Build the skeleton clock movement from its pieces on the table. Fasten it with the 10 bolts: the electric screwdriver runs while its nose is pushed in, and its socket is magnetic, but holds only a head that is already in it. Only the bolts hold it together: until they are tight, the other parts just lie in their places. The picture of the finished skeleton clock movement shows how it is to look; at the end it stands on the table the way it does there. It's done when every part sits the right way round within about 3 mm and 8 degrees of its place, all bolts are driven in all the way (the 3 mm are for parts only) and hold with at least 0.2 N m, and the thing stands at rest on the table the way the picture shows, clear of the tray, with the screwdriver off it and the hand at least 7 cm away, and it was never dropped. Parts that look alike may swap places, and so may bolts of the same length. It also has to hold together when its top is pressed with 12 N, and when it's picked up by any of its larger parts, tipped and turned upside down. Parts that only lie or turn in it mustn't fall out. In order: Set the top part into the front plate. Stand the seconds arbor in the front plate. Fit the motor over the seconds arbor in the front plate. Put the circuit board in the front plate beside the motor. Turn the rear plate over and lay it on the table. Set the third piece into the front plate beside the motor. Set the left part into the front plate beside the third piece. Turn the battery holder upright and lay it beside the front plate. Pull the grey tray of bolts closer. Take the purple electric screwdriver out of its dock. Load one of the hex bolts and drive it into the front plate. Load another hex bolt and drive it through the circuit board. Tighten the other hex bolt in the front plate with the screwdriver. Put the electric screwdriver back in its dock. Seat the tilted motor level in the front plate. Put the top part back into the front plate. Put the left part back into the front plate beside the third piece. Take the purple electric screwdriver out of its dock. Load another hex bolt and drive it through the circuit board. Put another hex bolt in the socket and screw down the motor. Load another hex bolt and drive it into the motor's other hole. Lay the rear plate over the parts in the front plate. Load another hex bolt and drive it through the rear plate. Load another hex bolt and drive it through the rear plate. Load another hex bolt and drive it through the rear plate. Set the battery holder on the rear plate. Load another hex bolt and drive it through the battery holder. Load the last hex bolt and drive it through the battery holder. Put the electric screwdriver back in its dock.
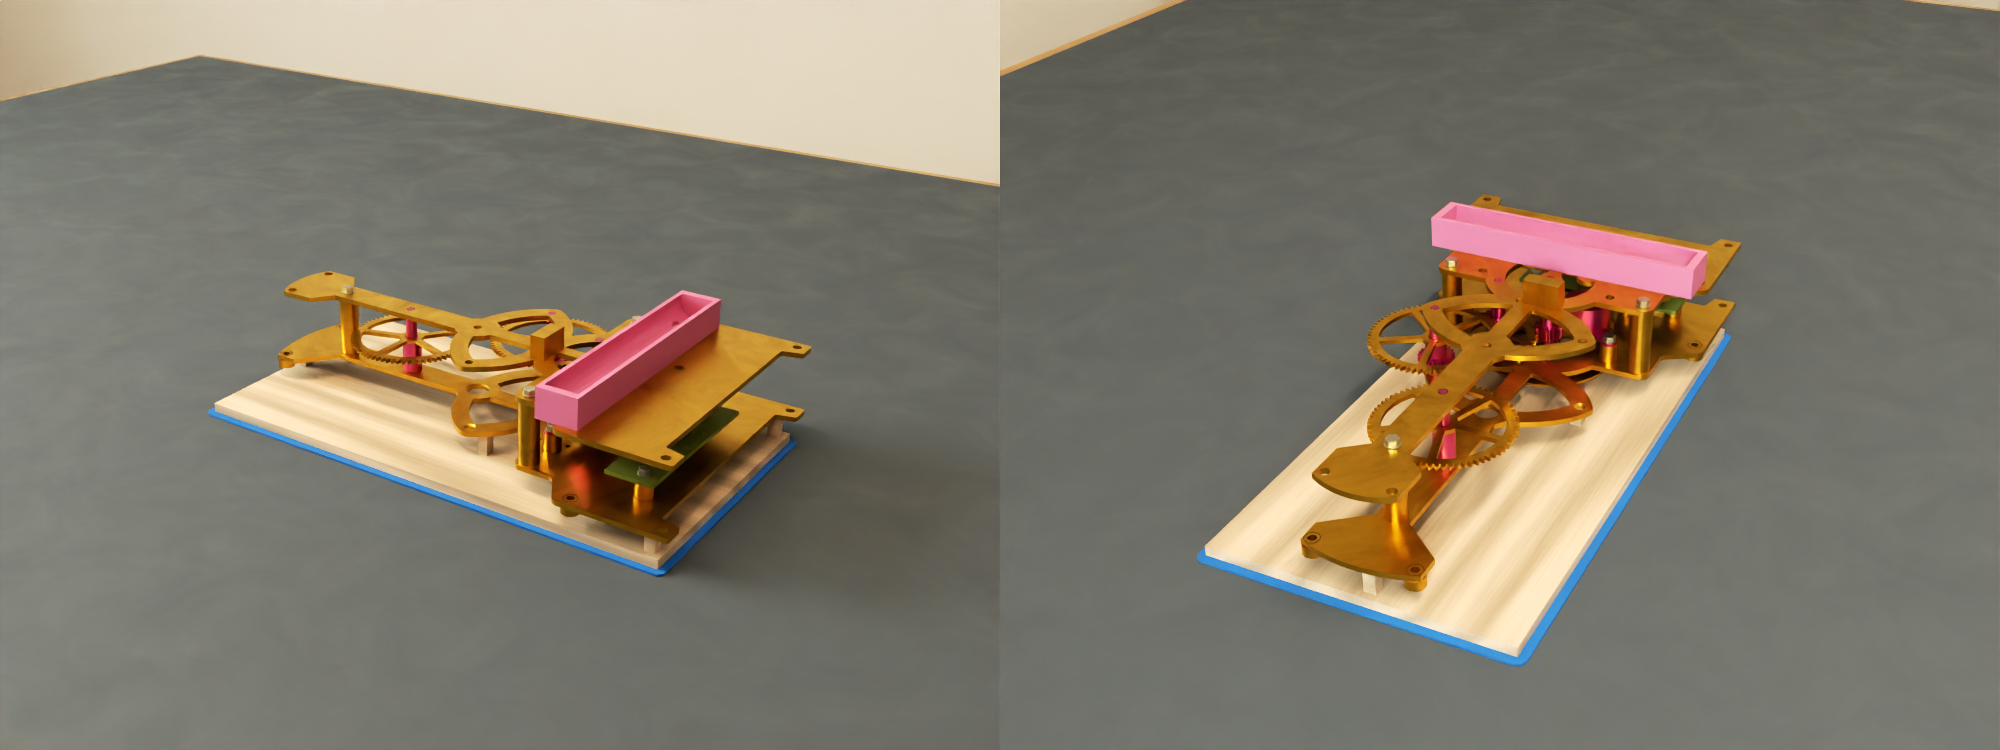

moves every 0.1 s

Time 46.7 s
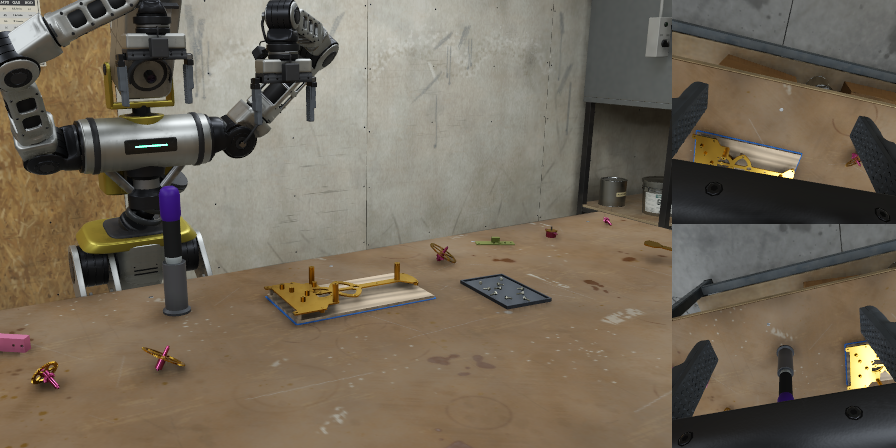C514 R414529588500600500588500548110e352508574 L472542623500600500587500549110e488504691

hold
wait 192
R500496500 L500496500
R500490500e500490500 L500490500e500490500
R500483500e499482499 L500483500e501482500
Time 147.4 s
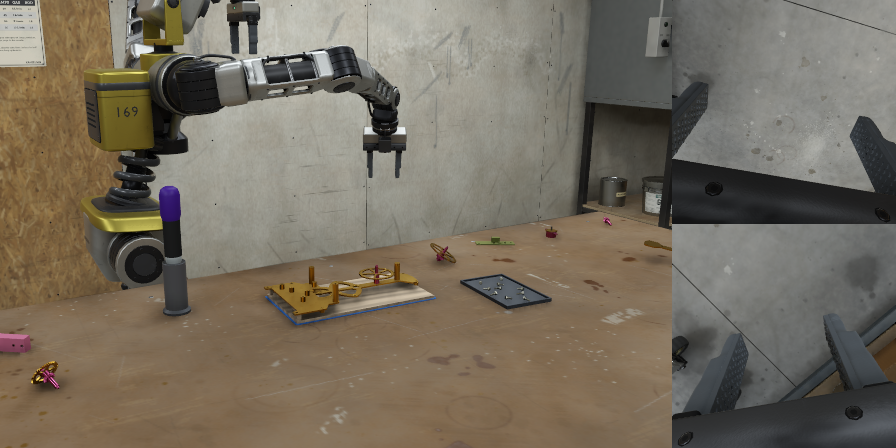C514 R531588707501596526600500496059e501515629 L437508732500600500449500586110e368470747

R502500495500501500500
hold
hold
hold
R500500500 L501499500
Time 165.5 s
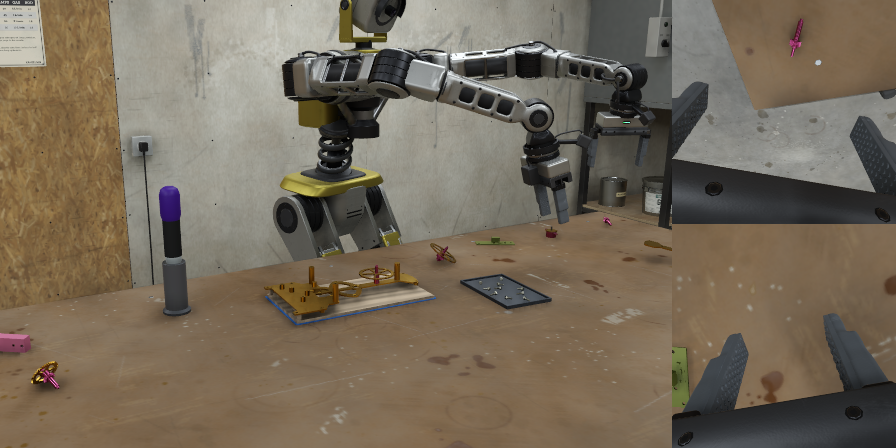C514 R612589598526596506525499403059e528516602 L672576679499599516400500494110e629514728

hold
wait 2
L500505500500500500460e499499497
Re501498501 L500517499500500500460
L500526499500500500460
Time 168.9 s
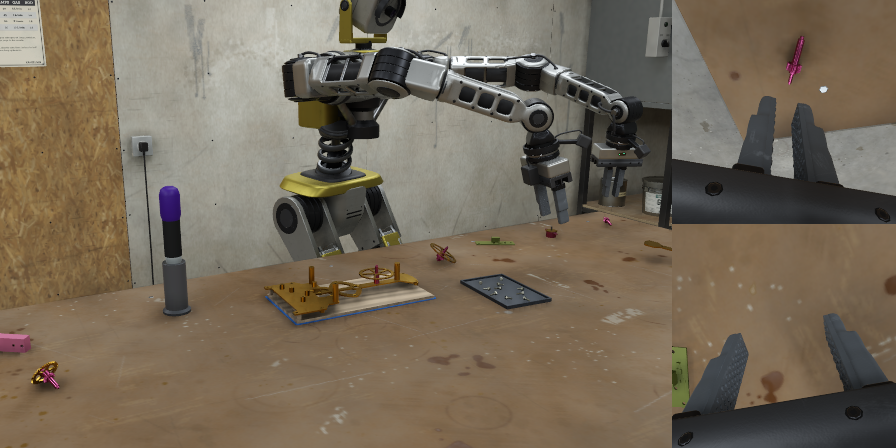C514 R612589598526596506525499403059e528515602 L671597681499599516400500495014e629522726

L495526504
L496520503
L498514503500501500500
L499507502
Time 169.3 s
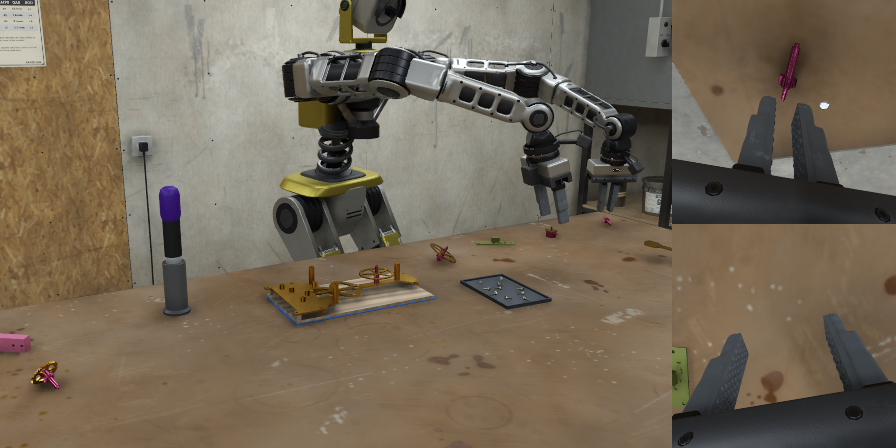C514 R612589598526596506525499403059e528515602 L669606682499599517400500495014e629526727

hold
hold
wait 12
L500501500
L500506501
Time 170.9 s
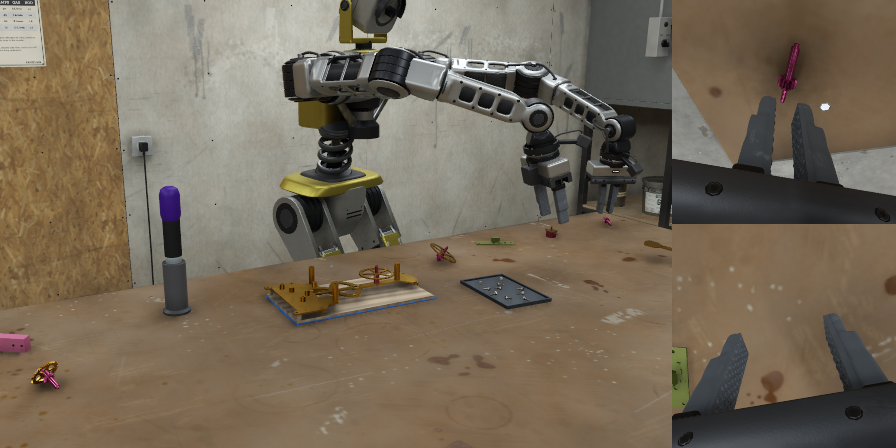C514 R612589598526596506525499403059e528515602 L669606682499599517400500496014e629526727

L500512501
L500512501
L500509501
L501504501500500499500
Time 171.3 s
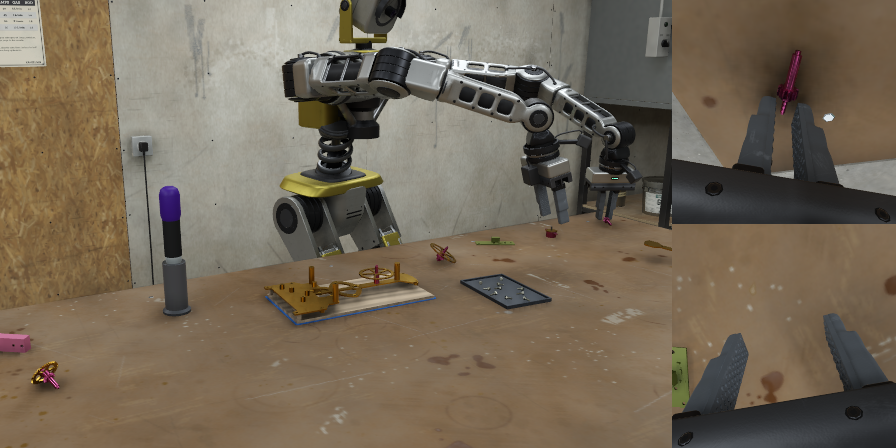C514 R612589598526596506525499403059e528515602 L669611683499599517400500496014e629529726

hold
L500500500
hold
L500500500500500500486
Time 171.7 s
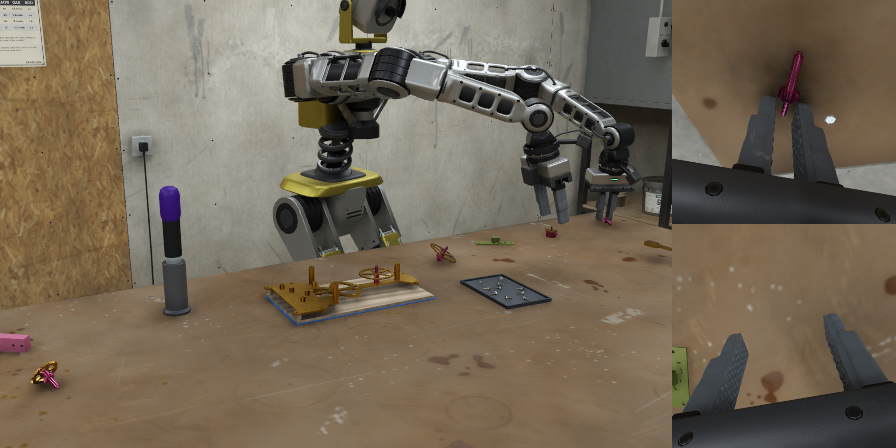C514 R612589598526596506525499403059e528515602 L670611683500599517400500496014e629529726

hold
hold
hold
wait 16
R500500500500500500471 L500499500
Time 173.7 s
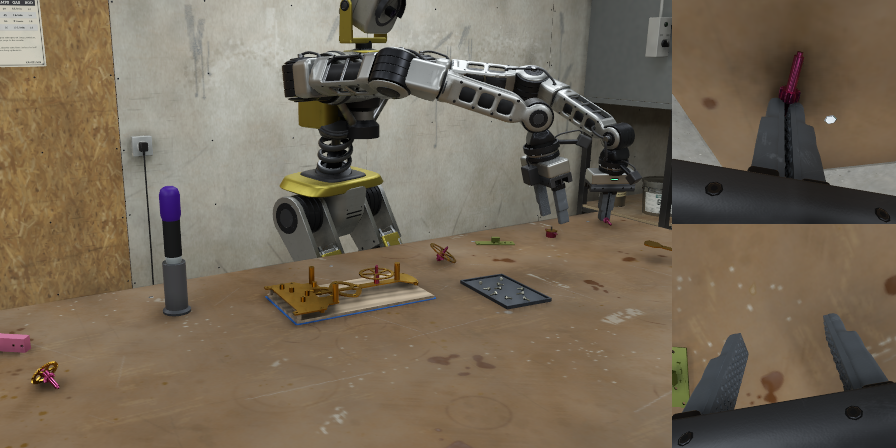C514 R612589598526596506525499403059e528515602 L670611683500599517400500496002e629529726

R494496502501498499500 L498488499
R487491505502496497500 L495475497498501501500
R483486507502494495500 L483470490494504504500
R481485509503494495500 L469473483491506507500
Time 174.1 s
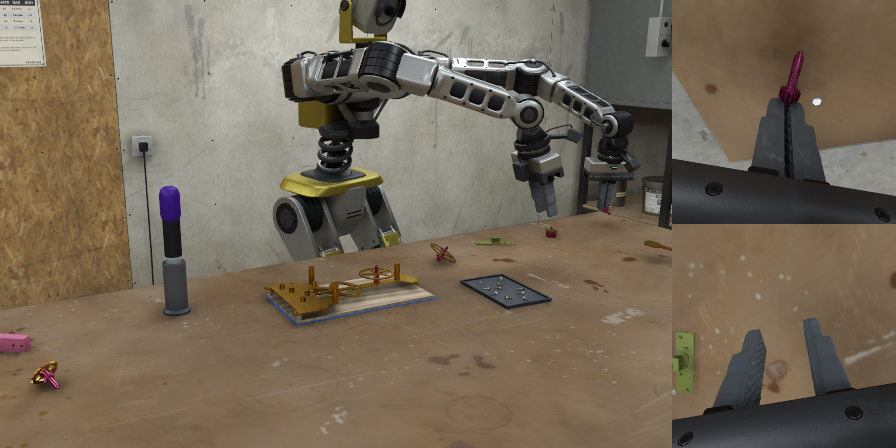C514 R607585599530595509530500405030e522512597 L666603681498599513400498498003e630524731

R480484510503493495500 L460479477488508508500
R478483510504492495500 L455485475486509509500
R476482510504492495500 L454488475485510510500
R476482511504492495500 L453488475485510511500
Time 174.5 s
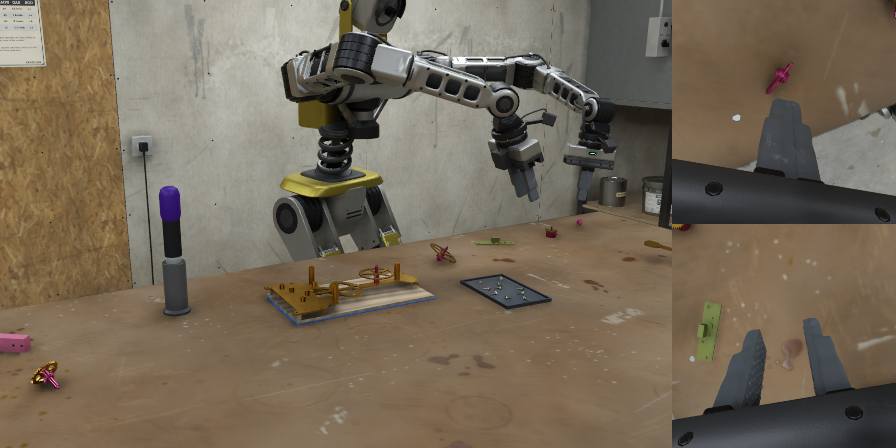C514 R598578604536592518540502408030e509508591 L648595670486599494402487513000e631521739

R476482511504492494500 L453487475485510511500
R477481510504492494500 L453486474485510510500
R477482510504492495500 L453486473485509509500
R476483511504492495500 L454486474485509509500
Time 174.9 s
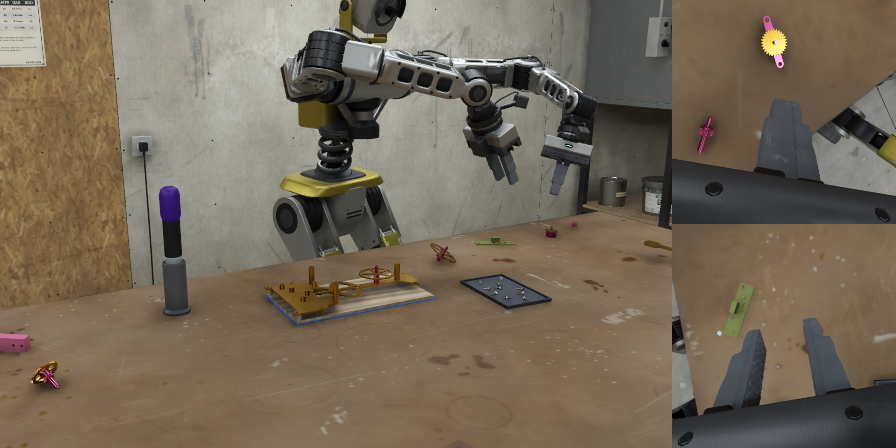C514 R587570608541587527551503414030e495507587 L627589659470592476408478531000e630523742

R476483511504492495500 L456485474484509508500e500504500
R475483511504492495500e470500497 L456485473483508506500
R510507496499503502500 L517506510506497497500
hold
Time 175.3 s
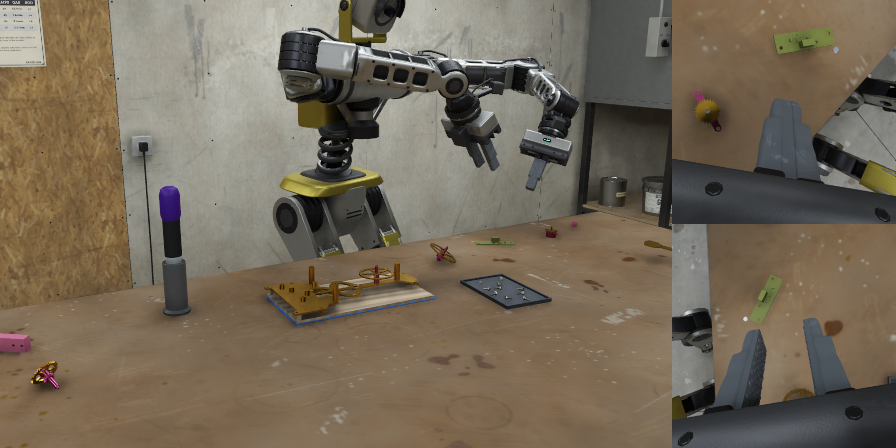C514 R579564611544583534558503419030e488507586 L612585651460584464413478544000e630524741

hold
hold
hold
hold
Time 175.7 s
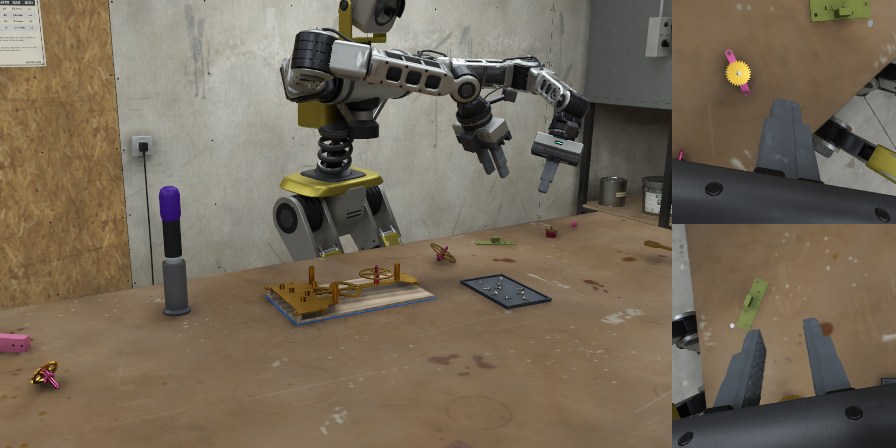C514 R584568609542586530554503416030e491507586 L621587656466589471410477537000e630524742

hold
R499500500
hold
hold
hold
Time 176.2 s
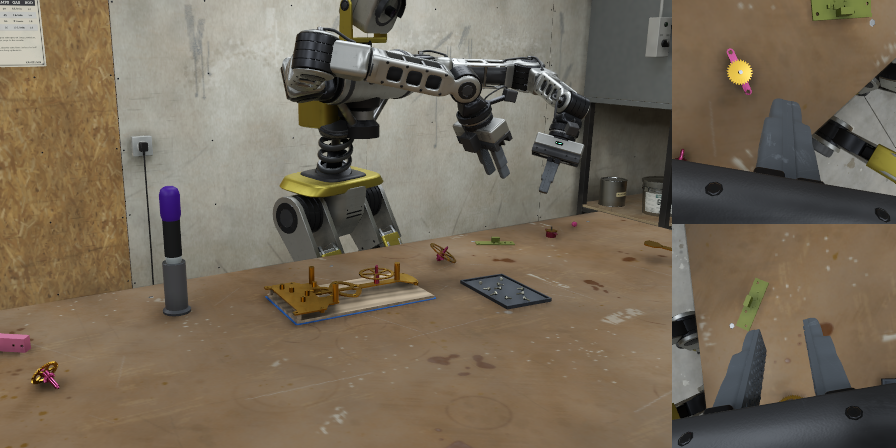C514 R584568609542586530554503416030e491507586 L622588656466589471410477537000e630524742

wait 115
L500500500501499500524
L502500501503493502500
L505500502506485503500
L507500504508479504500
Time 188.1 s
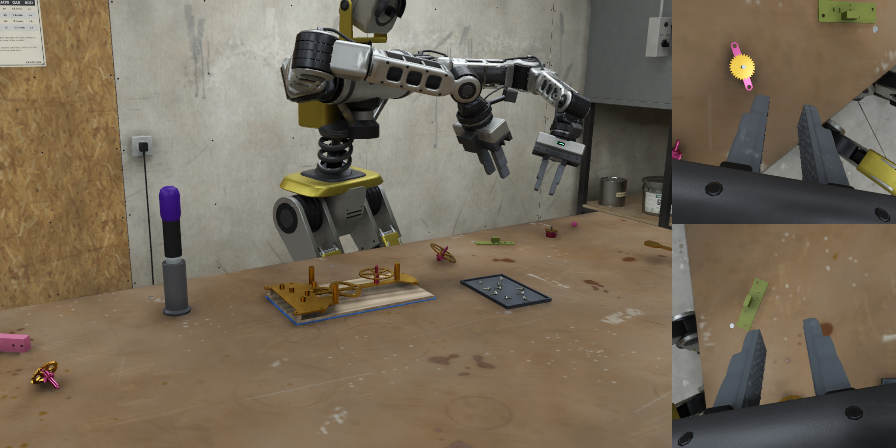C514 R584568609542586530554503416030e491507586 L622588656466590472408474529024e630523742

L507500504509475504500
L508500504510474505500
L509500504510473505500
L509500504510473505500
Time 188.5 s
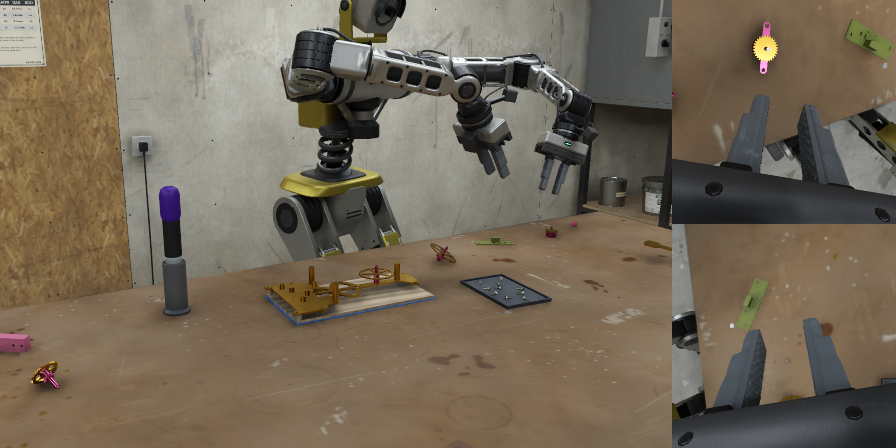C514 R584568609542586530554503416030e491507586 L626588658470591473406466490024e630521743

L508500505510474505500
L508501505510474505500
L509500504510473505500
L509499504509473505500
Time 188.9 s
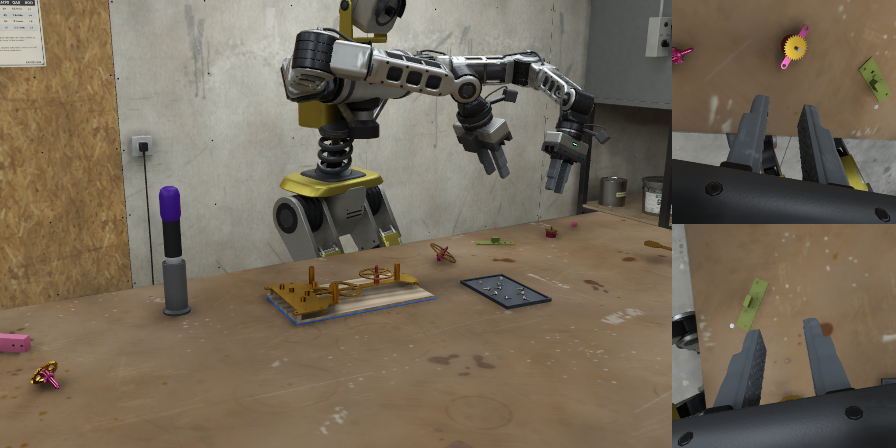C514 R584568609542586530554503416030e491507586 L630588660474593476425465445024e630520743

L508499504509473504500
L508500504508472504500
L508500504508472504500
L509500505508473503500
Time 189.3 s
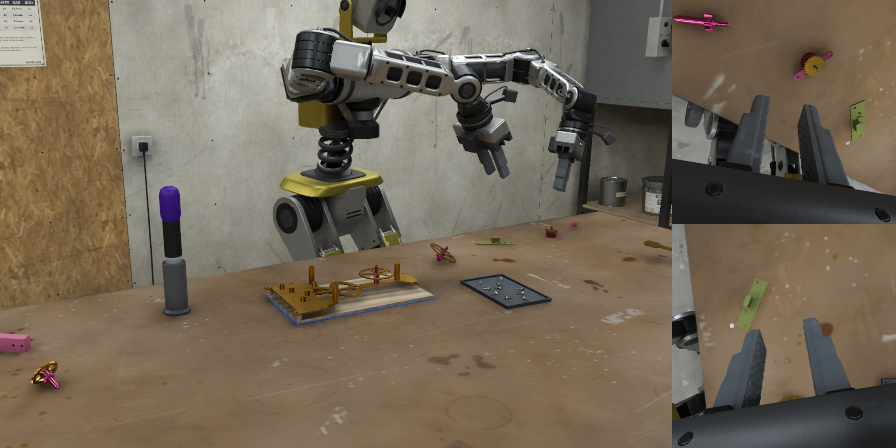C514 R584568609542586530554503416030e491507586 L634588662478595477457469415024e630518743

L509500504508473503500
L509500504508472504500
L508500504507472504500e500493498
Re500501500 L508500504507472503500
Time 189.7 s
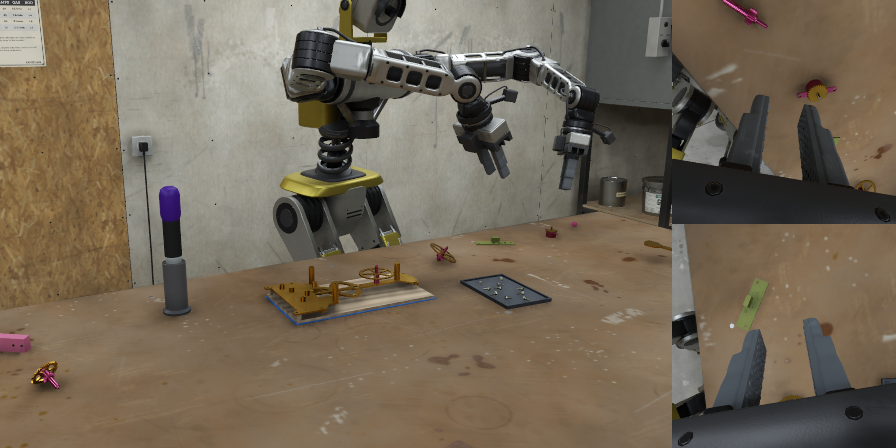C514 R584568609542586530554503416030e491506586 L637588664481596480497479402024e630516743

L508500504506472503500
L508501504506472503500
L509499504505472502500e499492500
L509500505505472502500
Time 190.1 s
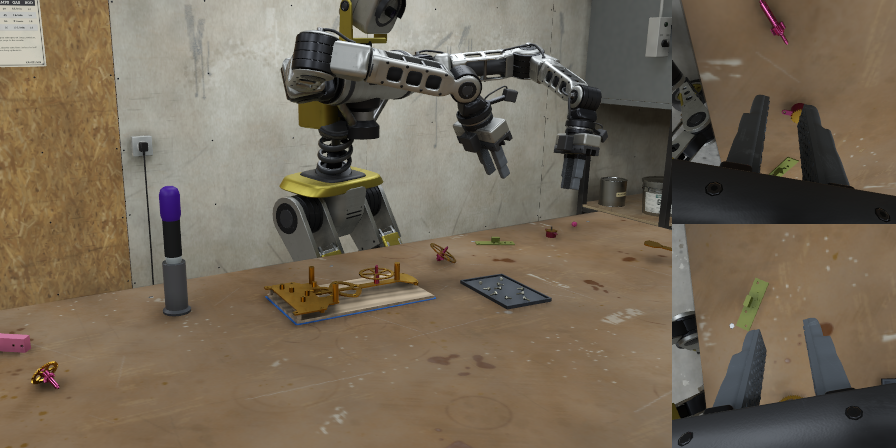C514 R584568610542586530554503416030e491507586 L641588666486597481538488408024e630514743

L509499504505472503500
L509499504505472503500
L508500504505473502500
L508501504505476502500
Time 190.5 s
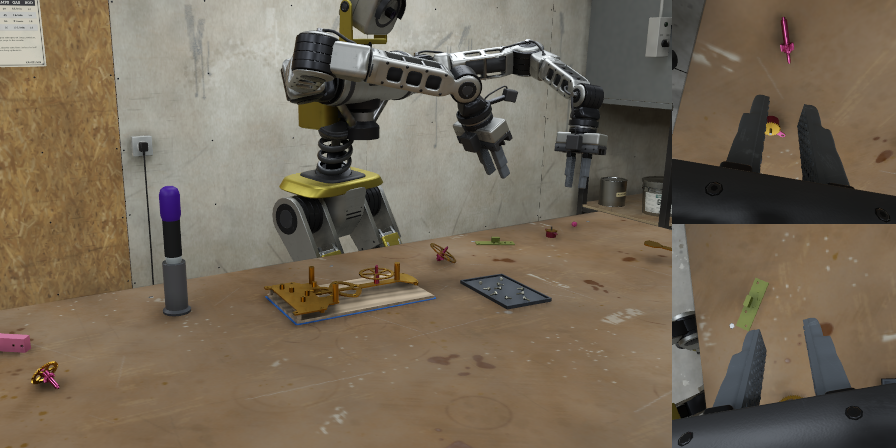C514 R584568609542586530554503416030e491507586 L645588668490598483573496432024e630512743

L506502503504480502500
L503507501503486501500
L501512498501493500500
L500510498
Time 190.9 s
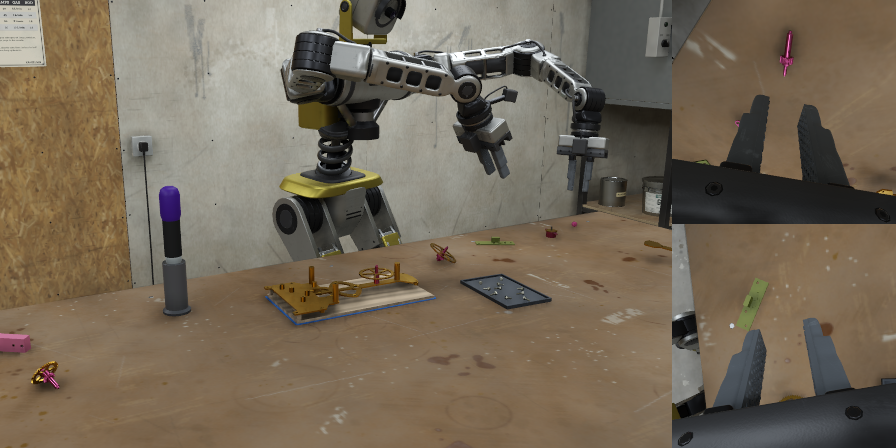C514 R584568609542586530554503416030e491507586 L647590668491599485586500449024e630513741

L500504500500500500500
hold
hold
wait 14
L499502499500499500490
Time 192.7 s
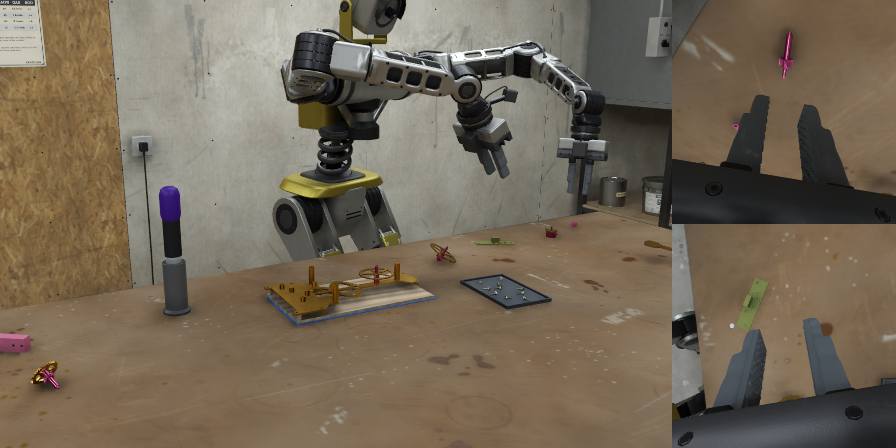C514 R584568609542586530554503416030e491507586 L647591668491599485586500449024e630513741

L498513497500497500500
L497524495500495500500
L497528495500494500500
L497526496500495500500
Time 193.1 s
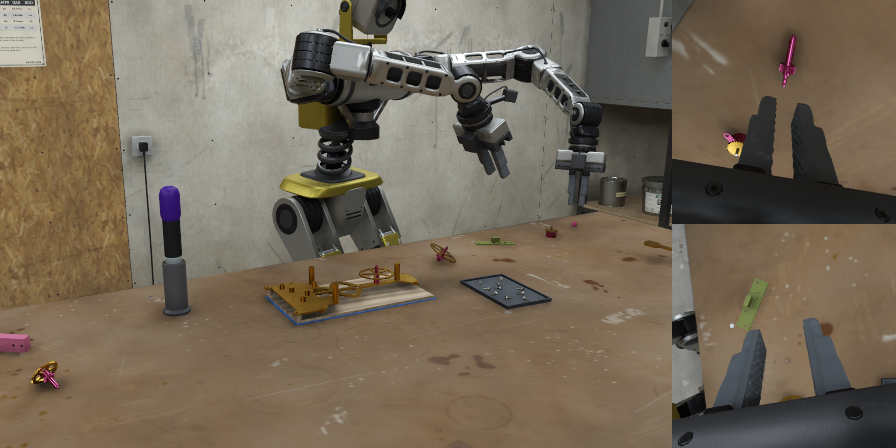C514 R584568609542586530554503416030e491507586 L645600666492599485589500455014e630517738

L497520497500496500500
L498514498500497499500
L499507499
L499503499
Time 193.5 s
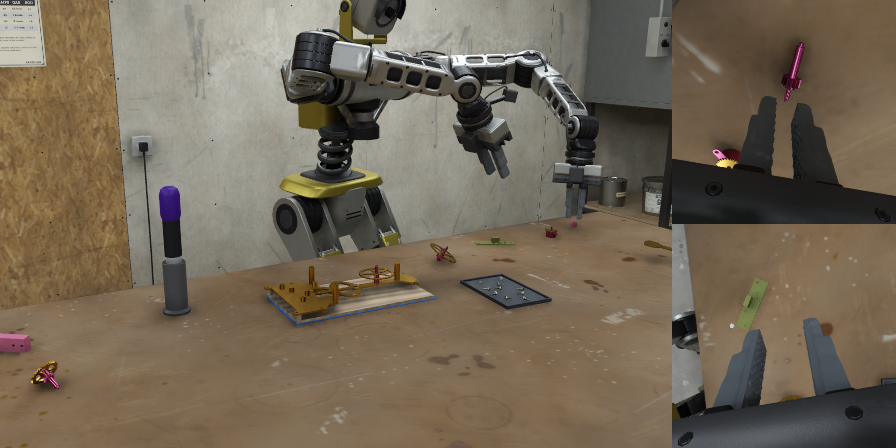C514 R584568609542586530554503416030e491507586 L645606665493599485591500458014e630519736

hold
L500500500
hold
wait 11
L500503500
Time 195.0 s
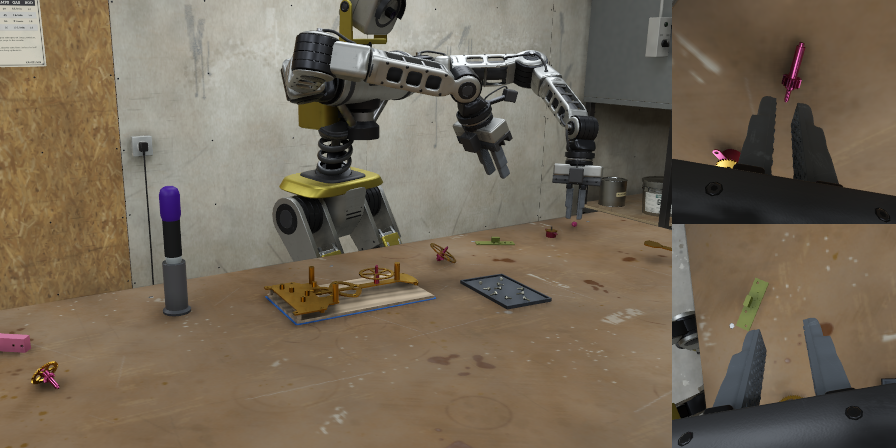C514 R584568609542586530554503416030e491507586 L644606665494599485591499458014e630519736

L500509499
L500512498
L500510498500500501500
L501506499
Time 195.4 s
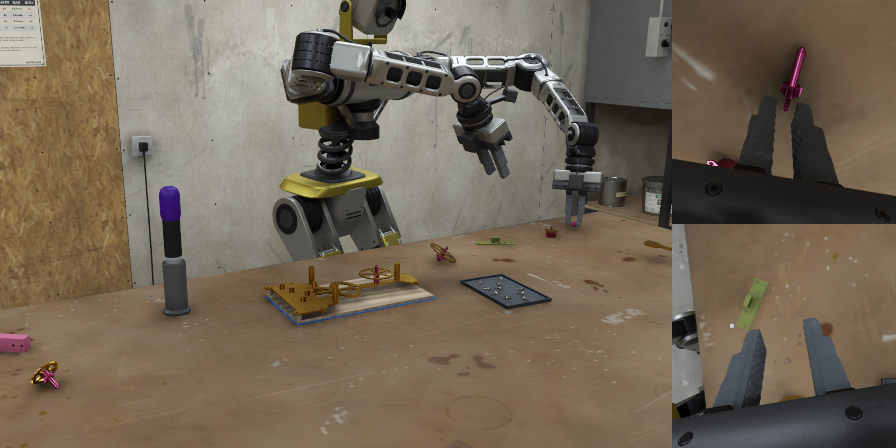C514 R584568609542586530554503416030e491507586 L644611665493599485591500458014e630522734

L500503500
hold
L500500500
hold
L500500500500500500486
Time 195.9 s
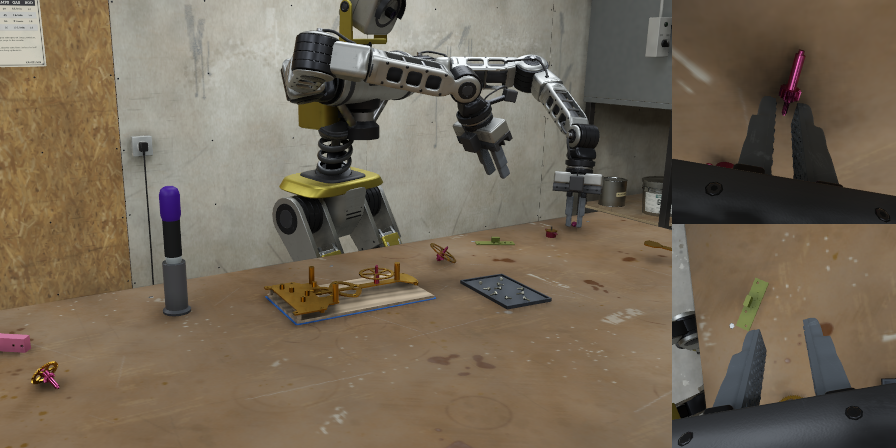C514 R584568609542586530554503416030e491507586 L645611665493599485591500458014e630522734

hold
L500500500
hold
hold
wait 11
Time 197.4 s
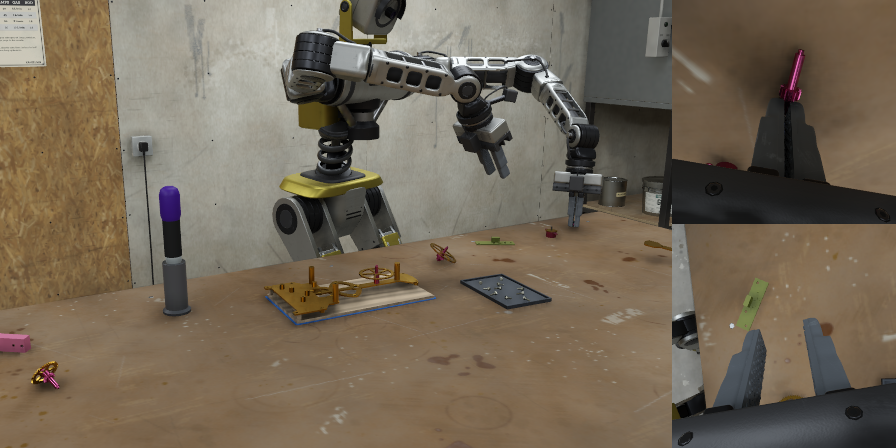C514 R584568609542586530554503416030e491507586 L645611665493599485591500458003e630522734

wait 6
L500499500
R498498501500499499500 L499487499500501500500
R495496502 L498473498499503499500e500483506
R493494502501498499500 L492470495496512499500
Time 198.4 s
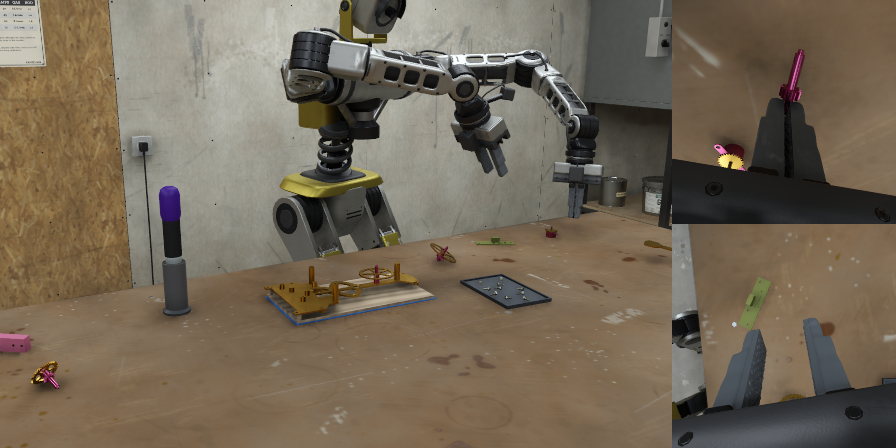C514 R583567610542585531555503417030e489507586 L644604664493598483589499455003e630519735

R494495502501498498500 L484478492493521499500
R494496503501498498500 L480486490491526499500
R494495503501498499500 L479489490490527499500
R493495502501498499500 L478491490491528499500
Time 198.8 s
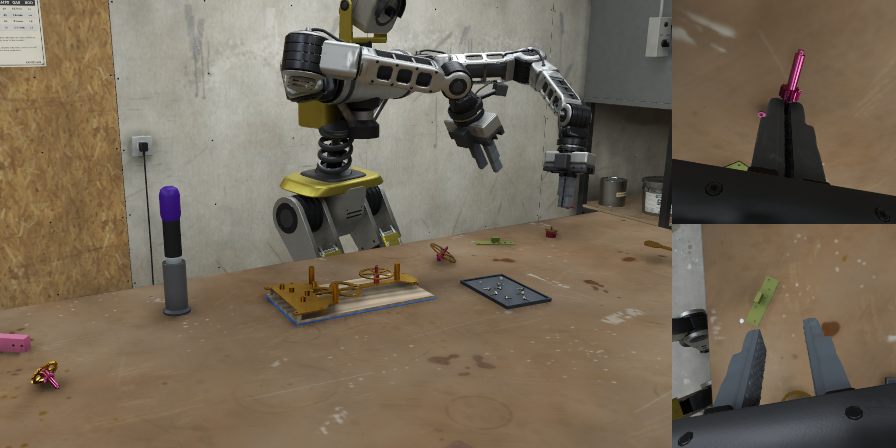C514 R581565611543584533557502418030e486507585 L636598660488596475569491428003e630517739

R493495503501498499500 L478492489491528499500
R493495503501498498500 L478491489490527498500
R492494503501497498500 L478491490490527498500
R491494504501497498500 L479490490489526497500
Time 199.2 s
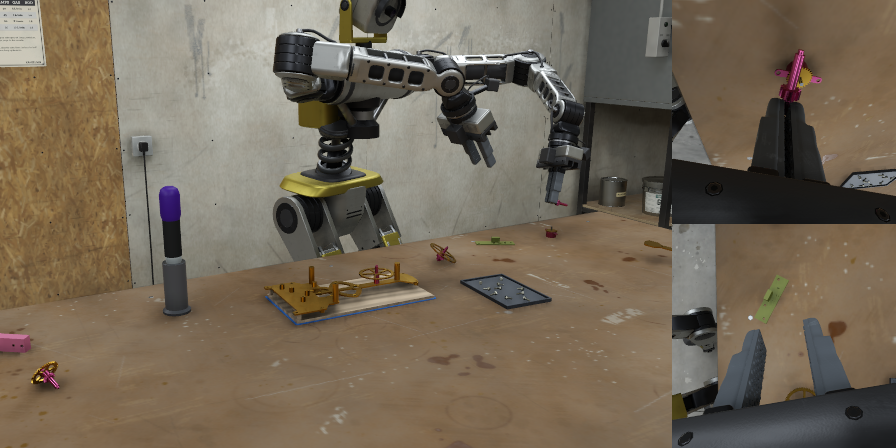C514 R577563612544582536560502420030e482508585 L627594656479593469534477409003e630519740

R492494504501497498500 L480491489488526496500
R491494504501497498500 L480492489487525495500
R491494504502497498500 L480492489486525494500
R491493504502497498500 L479492490486525494500e500503502
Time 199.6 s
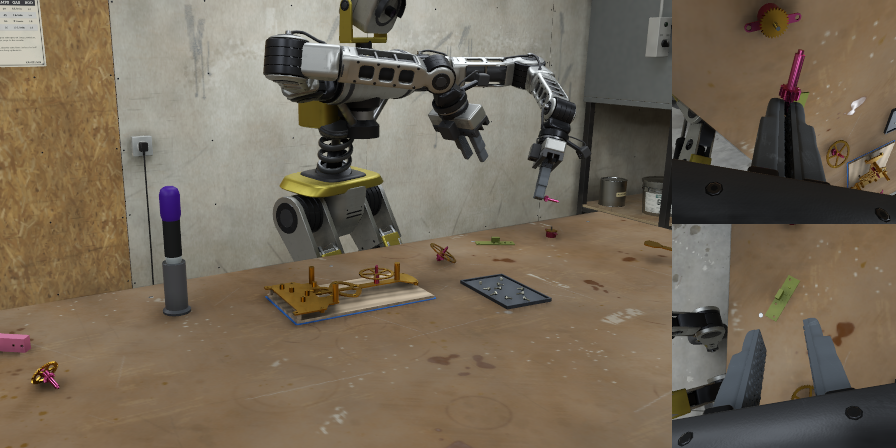C514 R573560614545580540564502423030e477508585 L617590650471587460491456411003e631522741

R491493504501497498500 L479491490486525494500
R491494503501497498500 L479491490486525494500
R490494503501497498500 L479492490485524494500
R492495504501498499500 L479491490484523493500
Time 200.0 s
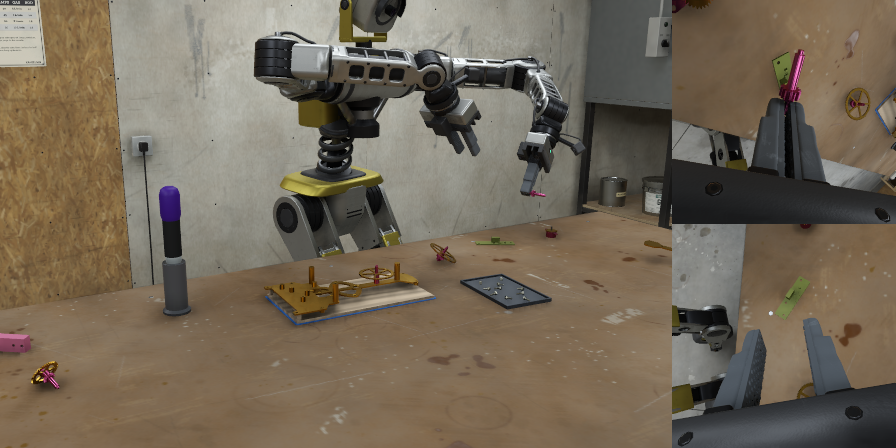C514 R569557616546578543568500426030e472509585 L607586646463581454456441432003e630524741

R494497505501498499500 L479491490484523492500
R496498504501498498500 L480490490483522491500
R495498504501498498500 L480491489482521491500
R495498505501498499500 L480490489482521491500
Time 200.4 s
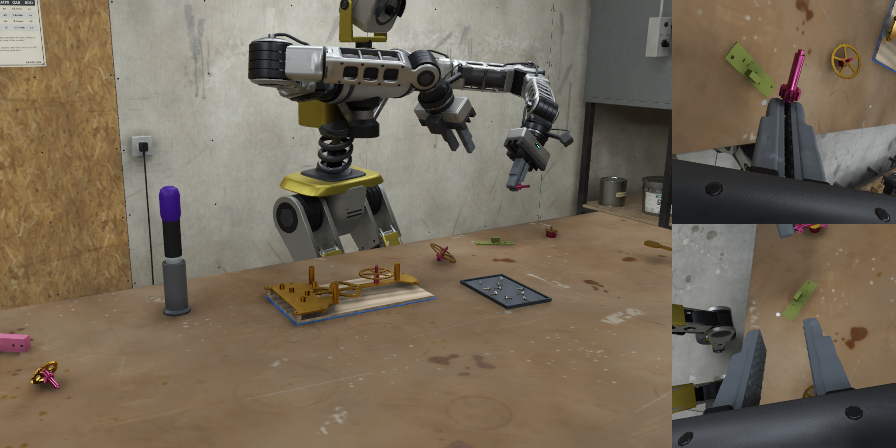C514 R567556617547576545569500428030e469510585 L600583642459575448433436462003e630527741

R495499505501498499500 L479490490483521491500
R495499504501498499500 L479491490482521491500
R495499504501498499500 L479491490481520490500
R497499504501498499500 L479491490481519489500
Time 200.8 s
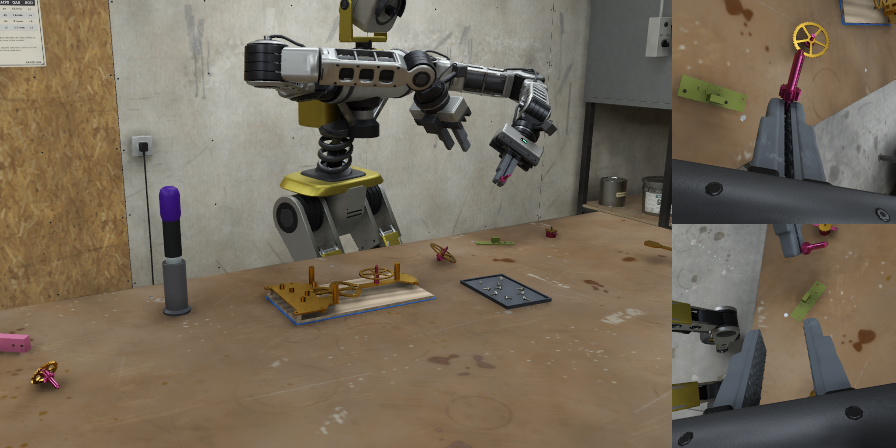C514 R565555619546575547572500430030e467511586 L590578637451565442417444507003e630532739

R498500504501498499500 L479491490481518489500
R500501503 L479491489480517489500
R501502503 L480490489479516488500e499508494
R502502503 L481490490479516488500
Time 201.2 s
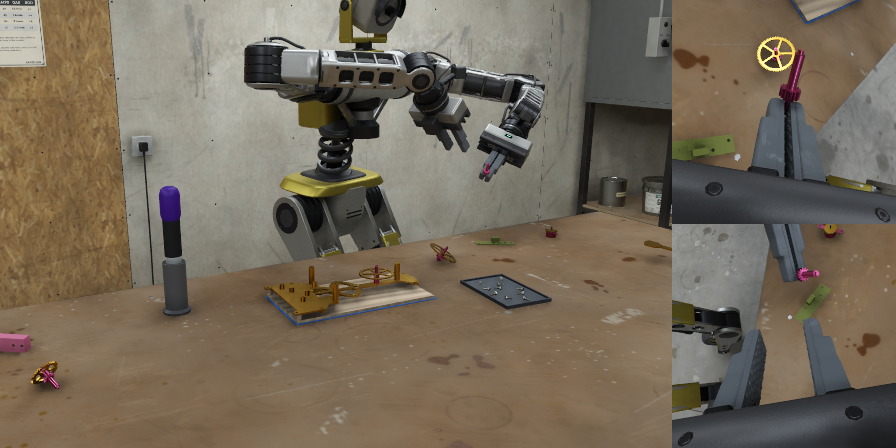C514 R565556621546574549573500431030e467512585 L582574633447557438415464539003e629536737

R502502502 L481491491480516489500
R502502502 L483492492482514490500
R502503502 L485493493484512491500
R502503502 L488495494488509493500
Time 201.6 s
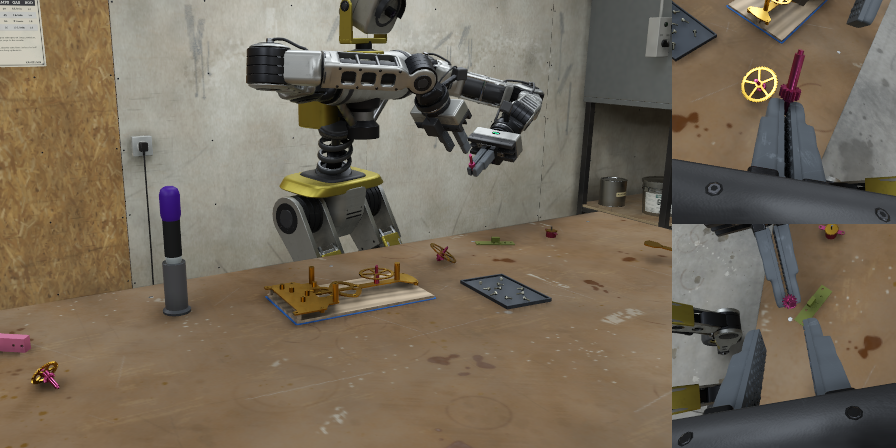C514 R566557622546574549573500431030e468512585 L573570629441548435424494564003e628540734

R502503502 L491497496491506495500
L495498498495504498500
R500501501500500499500
R500500500 L500500500500500500500
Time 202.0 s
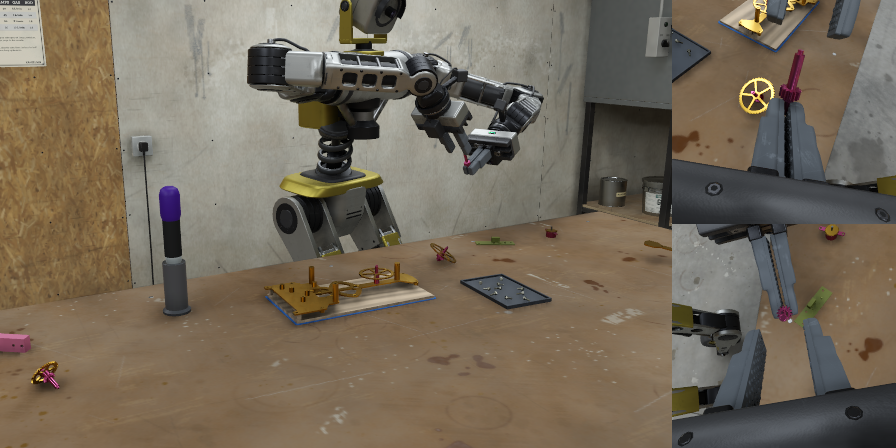C514 R566558622547574549573499431030e469512585 L572570628439546435427500568003e627543732

hold
hold
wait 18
R500501500500500500487
R503505503501500501500
